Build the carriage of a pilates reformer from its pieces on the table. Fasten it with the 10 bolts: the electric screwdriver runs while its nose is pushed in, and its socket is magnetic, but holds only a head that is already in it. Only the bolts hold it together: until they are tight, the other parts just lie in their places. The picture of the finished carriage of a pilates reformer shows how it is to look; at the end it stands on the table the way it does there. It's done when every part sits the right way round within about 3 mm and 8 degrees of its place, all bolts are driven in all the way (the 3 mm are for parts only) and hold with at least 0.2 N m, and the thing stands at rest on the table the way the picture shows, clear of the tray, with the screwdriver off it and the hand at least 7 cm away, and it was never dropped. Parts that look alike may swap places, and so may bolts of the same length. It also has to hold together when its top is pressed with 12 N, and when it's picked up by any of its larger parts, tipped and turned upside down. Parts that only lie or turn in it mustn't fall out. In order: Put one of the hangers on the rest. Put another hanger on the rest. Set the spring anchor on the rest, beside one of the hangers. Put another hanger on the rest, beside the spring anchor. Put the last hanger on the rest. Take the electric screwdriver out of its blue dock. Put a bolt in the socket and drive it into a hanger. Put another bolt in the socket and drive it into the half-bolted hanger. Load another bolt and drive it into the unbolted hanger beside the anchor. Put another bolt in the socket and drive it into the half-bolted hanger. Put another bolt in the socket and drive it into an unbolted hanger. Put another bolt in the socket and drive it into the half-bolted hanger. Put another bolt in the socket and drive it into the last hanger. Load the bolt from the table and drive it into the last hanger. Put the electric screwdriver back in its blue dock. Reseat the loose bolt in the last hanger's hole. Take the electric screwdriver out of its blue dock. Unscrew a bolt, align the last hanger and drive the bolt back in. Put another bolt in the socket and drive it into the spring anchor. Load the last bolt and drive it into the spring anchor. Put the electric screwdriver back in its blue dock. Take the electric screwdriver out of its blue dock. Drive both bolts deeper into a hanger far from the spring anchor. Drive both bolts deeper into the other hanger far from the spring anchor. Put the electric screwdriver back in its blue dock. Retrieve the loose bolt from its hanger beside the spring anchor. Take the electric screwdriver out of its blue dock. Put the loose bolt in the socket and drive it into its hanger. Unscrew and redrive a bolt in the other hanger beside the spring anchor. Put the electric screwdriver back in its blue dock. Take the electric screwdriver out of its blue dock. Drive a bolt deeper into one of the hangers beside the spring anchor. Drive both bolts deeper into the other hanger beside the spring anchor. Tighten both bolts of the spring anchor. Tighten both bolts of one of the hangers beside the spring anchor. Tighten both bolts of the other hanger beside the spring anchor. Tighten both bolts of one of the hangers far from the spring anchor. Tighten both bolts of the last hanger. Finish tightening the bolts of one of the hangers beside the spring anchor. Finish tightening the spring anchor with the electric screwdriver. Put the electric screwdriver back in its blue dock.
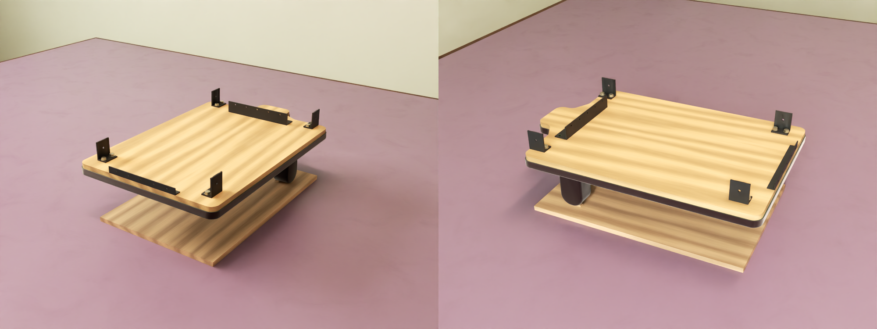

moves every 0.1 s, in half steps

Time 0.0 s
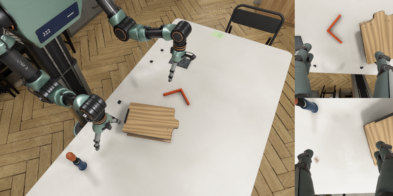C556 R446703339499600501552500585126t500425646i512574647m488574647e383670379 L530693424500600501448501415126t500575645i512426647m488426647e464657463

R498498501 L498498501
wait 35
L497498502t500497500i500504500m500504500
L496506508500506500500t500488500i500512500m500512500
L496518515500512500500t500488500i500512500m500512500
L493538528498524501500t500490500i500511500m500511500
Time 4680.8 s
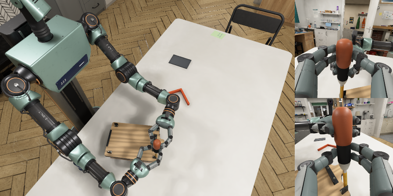C556 R500722327566503575575500434023t500480644i512520646m488519645e399708332 L502710330465496406406497535028t500523645i512478646m488478646e460707434

hold
hold
hold
hold
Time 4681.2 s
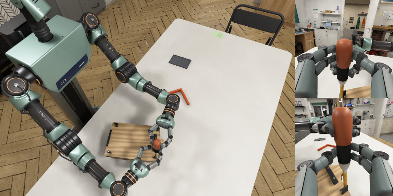C556 R500722327566503575575500434023t500480644i512520646m488519645e399708332 L502710330465496406406497535028t500523645i512478646m488478646e460707434

hold
hold
hold
Rt500522491i500481493m500482494
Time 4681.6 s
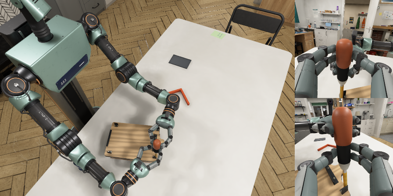C556 R500722327566503575575500434023t500480644i512519646m488519645e399708332 L502710330465496406406497535028t500523645i512478646m488478646e460707434

R498496501499492498500t500507498i500494499m500495499 L495494504499494498500
R500494503499488498500t500499500i500501500m500501500 L495492504499488498500
R498494504500490500500t500498500i500502500m500502500 L496492505500490500500
R496494505t500498500i500504500m500504500
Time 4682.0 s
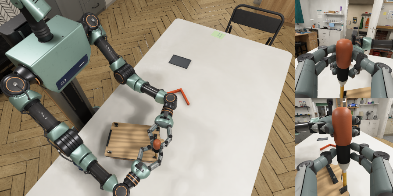C556 R500722327562503579579500438027t500477645i512521646m488521646e403702330 L502710330470497405405498530028t500523644i512478646m488478646e456711435

Rt500497500i500505500m500505500 L497492502t500469485
R498492504t500492500i500508500m500507500 L497492502i500526489
Rt500494500m500506500 L497492502
R496492505
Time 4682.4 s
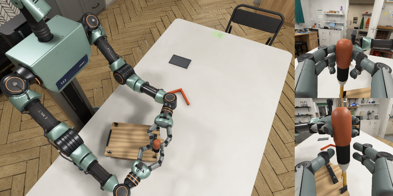C556 R500721327561503579579500439040t500471645i512528646m488527646e404701330 L502709330470497405405497530028t500523644i512478646m488478646e456711435

R496492505 L498492504
R495492504t500499500m500502500 L498494504
L498492504
R496494505 L497492502
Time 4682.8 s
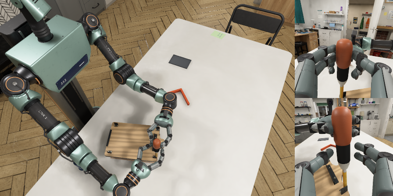C556 R500720327561503579579500439043t500469645i512530646m488530646e404702330 L502708330470496405405498530028t500523644i512478646m488478646e456711435

R496490505500504500500 L497492502500504500500
R496488505500508500500 L498492501500508500500
R496490505500510500500 L501490502500508500500
R498490504500508500500 L500490503500508500500
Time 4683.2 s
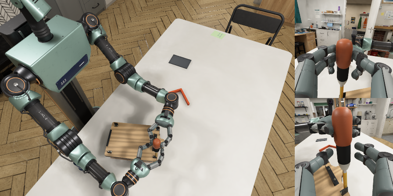C556 R500719327565503576576500435044t500469645i512530646m488530646e400707332 L502707330467497406406497534028t500523644i512478646m488478646e459708434

hold
hold
hold
hold
hold
hold
hold
hold
hold
hold
hold
hold
hold
hold
hold
hold
hold
hold
hold
hold
hold
hold
hold
Lm500527488
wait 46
Rt500498500i500502500m500501500
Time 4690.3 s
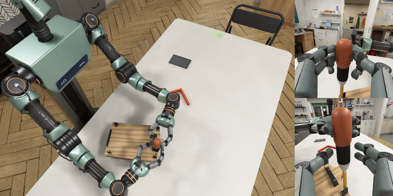C556 R500719327566503575575500434044t500469645i512530646m488530646e399709332 L502707330464497407407497536028t500523644i512478646m488478646e460707434

R497492502t500494500i500506500m500506500 L497490502
R498486504 L498484504
R496478511 L498476511
R497470522 L498472521
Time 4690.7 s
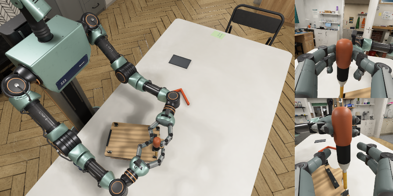C556 R500716328566503575575500434055t500464645i512535646m488535646e398709333 L502704331464497407407497536028t500523644i512478646m488478646e460707434

R497470540 L499472538
R497478560 L498476558502500499500
R495488578502500499500 L500484577
R497494590504500499500 L499492586502502499500
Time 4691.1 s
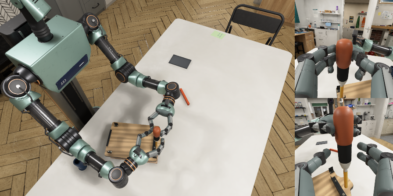C556 R500712340566503575575500434055t500463645i512535646m488536646e395716339 L503700343465498406406498535028t500523644i512478646m488478646e458714440

R499502580504500499500 L498502578502502499500
R500506567 L498504564502502499500
R499506543502500499500 L499506543
R498506524 L498504524
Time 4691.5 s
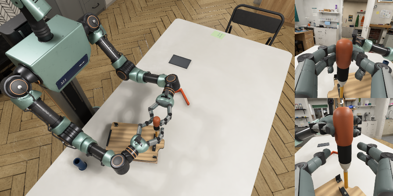C556 R500714352566501575575501434055t500463645i512535646m488536646e393722349 L503702355464500407407498536027t500523644i512478646m488478646e457719449

R497504510 L497502510500500500500
hold
hold
hold
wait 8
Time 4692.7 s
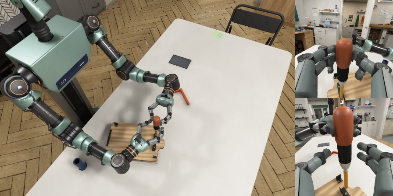C556 R500714353566501575575501434055t500463645i512535646m488536646e393723350 L503702355464500407407498536027t500523644i512478646m488478646e457720450

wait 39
Rt500504500i500495500m500495500
R496502501 L496500501
R494506499t500504500i500495500 L493504500
R494514499499500498500t500503500i500498500 L493512500
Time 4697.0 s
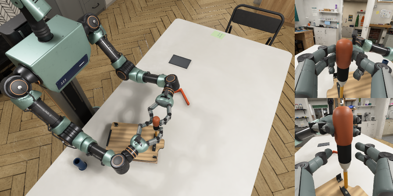C556 R500716353566501575575501434047t500467645i512531647m488531646e393723350 L502703355464500407407498536027t500523644i512478646m488478646e456720450

R496516501t500511498i500492498m500492499 L496516501
R498516501t500522494i500483496m500484497 L497518500
R498512501t500532487i500474492m500475493 L498512501
Rt500529487i500475492m500475492 L498504501
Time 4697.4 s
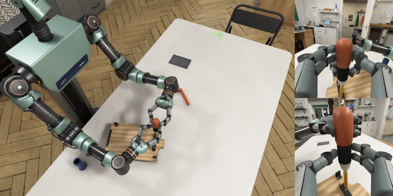C556 R500719353566501575575501434023t500481642i512521644m488521644e393723350 L502707355464500407407498536028t500523644i512478646m488478646e456721450

Rt500527488i500476492 L498500501
Rt500527487m500478492
Ri500476491m500477492
Ri500475490
Rm500477491
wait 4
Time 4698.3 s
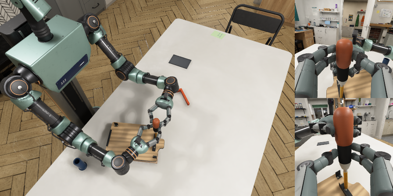C556 R500719353566501575575501434023t500481643i512521645m488521645e392723350 L502707355464500407407498536028t500523644i512478646m488478646e456721450

hold
hold
hold
Rt500526487
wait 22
Rt500526488
hold
hold
Rt500526487
hold
hold
hold
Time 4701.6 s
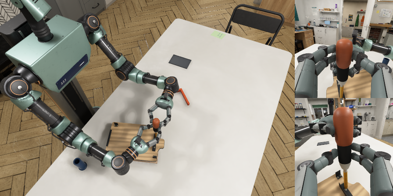C556 R500719353566501575575501434023t500481643i512521645m488521645e392723350 L502707355464500407407498536027t500523644i512478646m488478646e456721450

hold
hold
Li500527489
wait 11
R495498504 L496496501
L494498502
hold
R497500502 L497500502
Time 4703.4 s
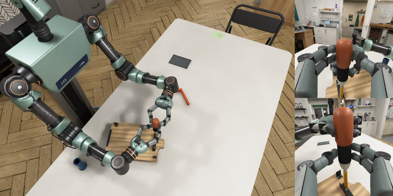C556 R499719353566501575575501434023t500481643i512521645m488521645e392724350 L502707355464500407407498536027t500523644i512478646m488478646e455721450

R498500501
R498502501 L498502501
R498502501 L498500501
L498502501
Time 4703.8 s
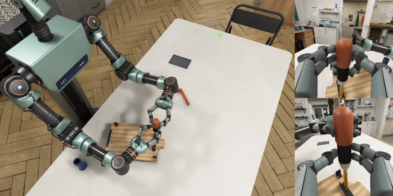C556 R499720353566501575575501434023t500481643i512521645m488521645e392724350 L502708355464500407407498536027t500523644i512478646m488478646e455721450

R497502502 L498502501
R497502502
R497502502 L497500502
R498502501 L497502502
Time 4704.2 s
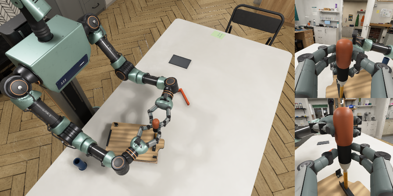C556 R499721353566501575575501434023t500481643i512521645m488521645e392724350 L502709355464500407407498536027t500523644i512478646m488478646e455721451

R498506501 L498504501
R498510501 L498508501
R500512500 L500510500
L498508501
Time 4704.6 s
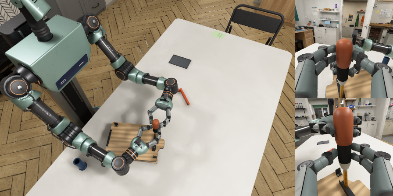C556 R499722353566500575575500434023t500481643i512521645m488521645e392724350 L502710355464499407407498536028t500523645i512478646m488479646e455721451

hold
R500500500i500474489m500476490 L498500501i500526489m500526489
R500496500t500525488 L498494501
R500492500 L498492501
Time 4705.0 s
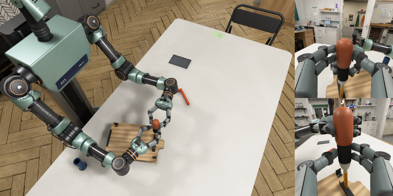C556 R499722353566501575575501434023t500481643i512521646m488521645e392723350 L502710355464500407407498536028t500523645i512479646m488479646e455721451

R498494501 L497492502
R498494501t500526487i500475489
hold
hold
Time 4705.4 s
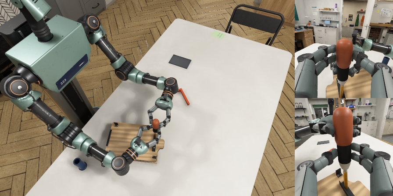C556 R499722353566501575575501434023t500481643i512521645m488521645e392724350 L502710355464500407407498536028t500523645i512479646m488479646e455721451

L498496501
R498498501
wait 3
Rt500524489i500477491m500479492
R500500500500496500500t500511496i500489497m500490497 L498498501502496499500
R500498500500488500500t500499500i500501500m500501500 L497498502502488499500
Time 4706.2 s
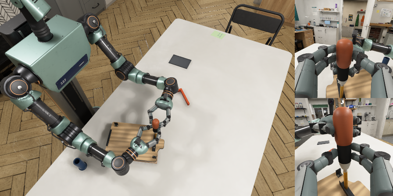C556 R499721353566501575575501434023t500481643i512521646m488521646e393723349 L502709355465500406406498535028t500523645i512479646m488479646e455721451

R500498500500488500500t500498500i500502500m500502500 L497496502500488500500
R500498503t500498500i500503500m500503500 L497496502
R498496504t500497500i500504500m500504500
R497494502t500494500i500506500m500506500
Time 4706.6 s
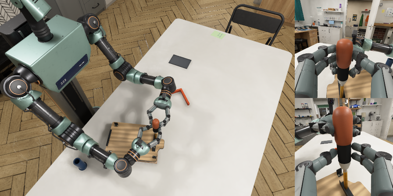C556 R499721353562501579579501438030t500477644i512524646m488524646e395721348 L502709355470500405405498530028t500523645i512479646m488479646e452724452

Rt500493501 L496494501
R498494501m500504501 Li500525490
R498494501t500496502i500502501 L498492501
R498492501
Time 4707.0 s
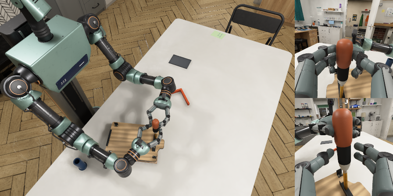C556 R499721353562501579579501438042t500471645i512529646m488529646e395721348 L501709355470500405405498530028t500523645i512479646m488479646e452724452

R497492502 L500490503
R497492502 L497488502
R497492502500502500500 L497486502500502500500
R497492502500506500500 L498488501500506500500
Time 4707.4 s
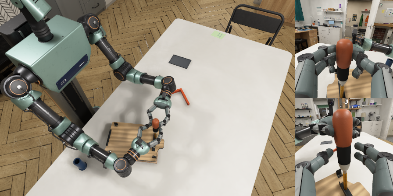C556 R499720353562501579579501438044t500469646i512530647m488530647e395721348 L501708355469500405405497531028t500523645i512479646m488479646e452723452

R497492502500508500500 L500488500500508500500
R497492502500508500500 L498490501500508500500
R498492501500506500500 L498496501500506500500
hold
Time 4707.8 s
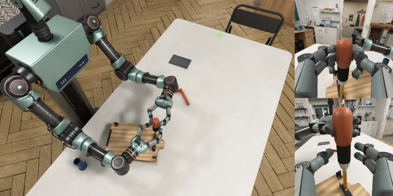C556 R499719353566501575575501434044t500469646i512530647m488530647e392723349 L502707355464500407407498536028t500523645i512479646m488479646e455721450

L498498501
hold
R497498502
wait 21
Lt500468484
hold
hold
hold
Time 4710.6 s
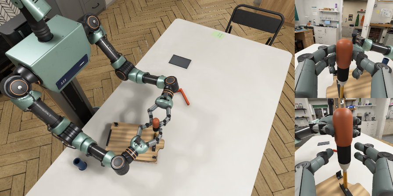C556 R499719353566501575575501434044t500469646i512530647m488530647e392723350 L502707355464500407407497536028t500523645i512478646m488479646e455721450

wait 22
Lm500526489
hold
hold
Li500526489
hold
hold
hold
R497498500t500506500i500495500m500495500
R499500498 L497498502
Rt500506500i500494500m500495500
Rt500506500i500494500m500495500
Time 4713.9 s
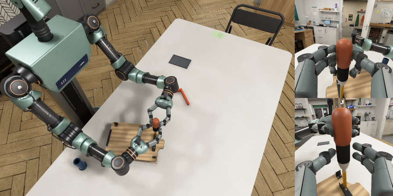C556 R499719352566501575575501434034t500475646i512525647m488525647e393723349 L502707355464500407407497536028t500523645i512478646m488478646e455721450

Rt500506500i500495500m500495500 L498498501
Rt500501500i500494500m500495500
Ri500494500m500495500
Rt500502499i500499499m500499499
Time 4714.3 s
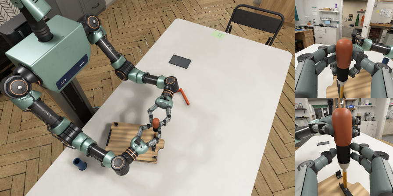C556 R499719352566501575575501434027t500476646i512520647m488521647e393723349 L502707355464500407407498536028t500523645i512478646m488478646e455721450

Rt500514495i500492497m500493497
Rt500527489i500483493m500484494
Rt500536481i500474488m500475489
Ri500473488m500474489
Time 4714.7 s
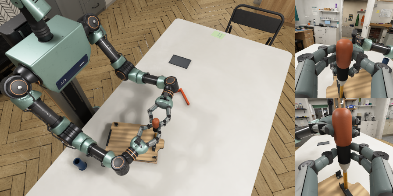C556 R499719352566501575575501434023t500480645i512520646m488520646e393723349 L502707355464500407407498536028t500523645i512478646m488478646e455721450

Rt500533482
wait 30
Rt500532483
hold
hold
hold
hold
hold
hold
hold
hold
hold
hold
hold
hold
hold
hold
hold
hold
R497498502 L496498505
hold
L496500505
R498498501
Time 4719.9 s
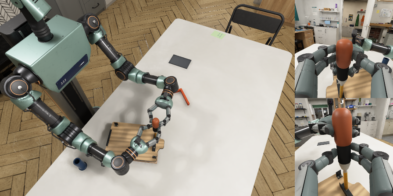C556 R499719353566501575575501434023t500480645i512520646m488520646e392724350 L502707355464500407407498536028t500523645i512478646m488478646e455721451

Ri500473488 L498500504
R498500501 L498502504
R498502501
R498502501 L497502502
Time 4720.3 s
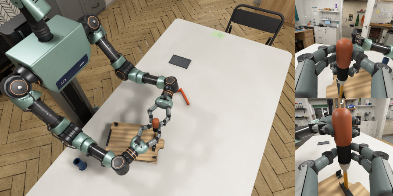C556 R499720353566501575575501434023t500480645i512520646m488520646e392724350 L502708356464500407407498536028t500523645i512478646m488478646e455721451

R498502501 L498502501
hold
R498500501 L497500502
R497502502 L497502502
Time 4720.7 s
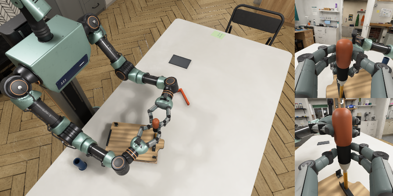C556 R499721353566501575575501434023t500480645i512520646m488520646e392724350 L502709355464500407407498536028t500523644i512478646m488478646e455721451

R497504502 L497504502
R497506500 L498506501
R497508500 L498510501
R498508501 L498510501
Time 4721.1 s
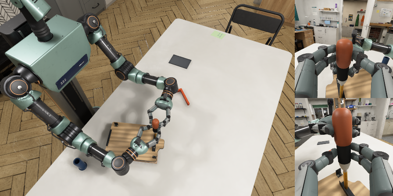C556 R499722353566501575575501434023t500480645i512520646m488520646e392724350 L501710356464500407407498536028t500523645i512478646m488478646e455721451

R498504501500500500500 L498506501
R500500500i500472487 L498500501i500526490
R500494500t500531484m500473488 L498496501
R498492501 L498492501i500525490
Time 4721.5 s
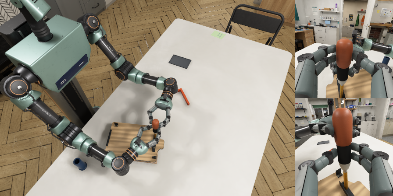C556 R499722353566501575575501434022t500481645i512520646m488520646e392724350 L502710355464500407407498536028t500523645i512479646m488478646e455721451

R498494501
R498494501 L498494504
hold
hold
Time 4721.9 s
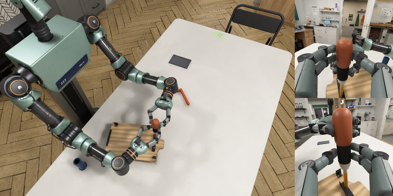C556 R499721353566501575575501434022t500480645i512520646m488520646e392724350 L502709356464500407407498536028t500523645i512478646m488478646e455721451

hold
hold
L498498501
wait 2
Rt500527487i500476490m500477491
